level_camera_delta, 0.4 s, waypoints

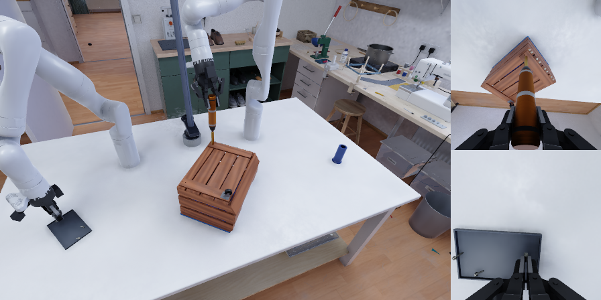R -604 765 512, 2 100 1, -82 2 57, 2. L -39 432 798, 23 87 -43, 88 0 48, 31. Camera 807, 2 64 77, 100 -3 0

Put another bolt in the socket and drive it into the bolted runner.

R568469499503449471499 L501505501501500500470
